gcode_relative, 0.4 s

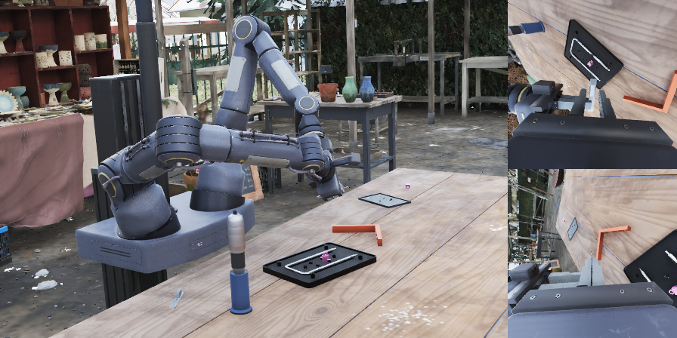R 473 134 167, -11 82 -56, 46 -45 -77, 0. L 417 147 178, 45 -46 -77, -12 82 -56, 22. Base. Camera 1277 -1310 583, -58 79 -21, 81 58 -6

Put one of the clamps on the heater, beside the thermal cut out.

T1 G91 G1 X0.0 Y0.0 Z0.0 A0.0 B0.0 C0.0 S0.0
T2 G91 G1 X1.4 Y-1.5 Z-2.3 A0.3 B0.0 C0.3 S22.5
